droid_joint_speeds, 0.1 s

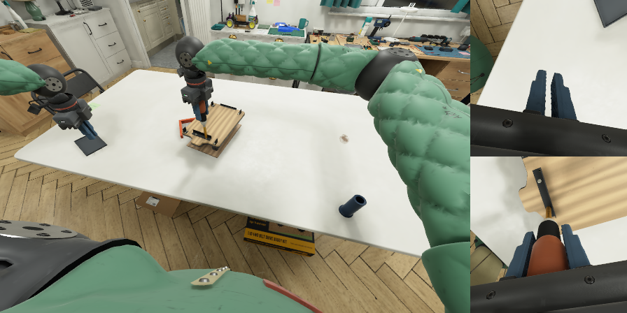R joints 93 2 -90 95 -89 90 20, 635 280 213, 1 0 -100, 95 -30 1, 34. L joints 19 116 -41 121 102 -61 124, 473 672 162, 0 1 -100, 94 33 0, 9. Torso joints 609. Camera 136 27 604, 63 15 -76, 24 -97 0

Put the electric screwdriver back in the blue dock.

[0.01, 0.00, 0.00, 0.02, -0.02, -0.01, 0.08, 1.00, 0.00, 0.00, 0.00, 0.00, 0.00, 0.00, 0.00, 0.92, 0.001]
